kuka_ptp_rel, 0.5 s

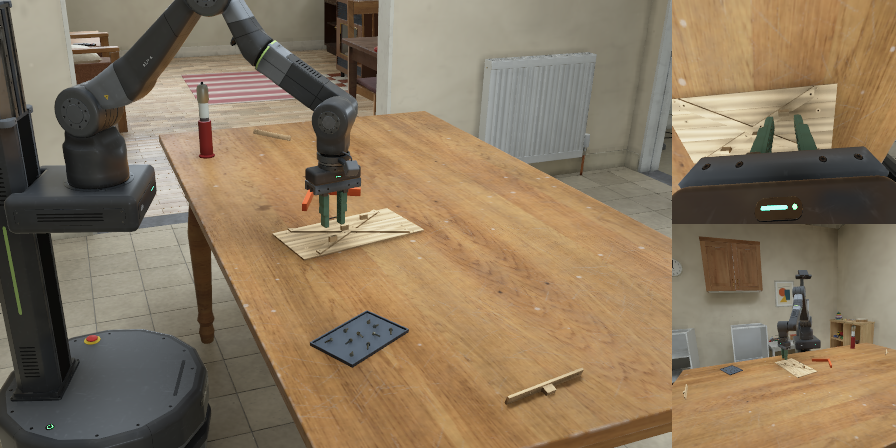R joints 18 58 65 0 58 44, 619 -254 823, 0 1 -100, -89 -46 0, 28. Torso joints 432. Base. Camera 554 -1679 1420, 5 92 -39, 100 -5 0

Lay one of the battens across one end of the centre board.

PTP_REL {A1 0.02, A2 0.04, A3 -0.08, A4 0.01, A5 0.05, A6 -0.03}
SET_base({forward 2.2, left -6.5, turn_left 0.00})
